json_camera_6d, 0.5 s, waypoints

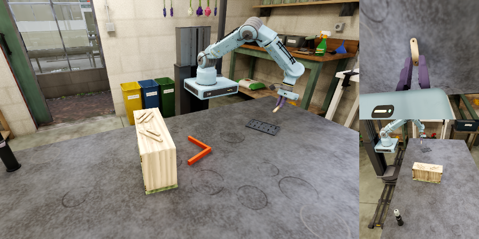R 578 -89 1113, -24 90 36, -42 -43 80, 14. Base. Camera 521, -2 -88 -48
{"arm": {"position": [0.578, -0.089, 1.113], "rotation": [-0.876, -0.045, -0.479, -0.417, -0.429, 0.802], "gripper": 0.014}, "base": [0.000, 0.000, 0.000]}

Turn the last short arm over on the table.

{"arm": {"position": [0.566, -0.097, 1.102], "rotation": [-0.788, 0.451, -0.419, -0.595, -0.380, 0.709], "gripper": 0.012}, "base": [0.000, 0.000, 0.000]}
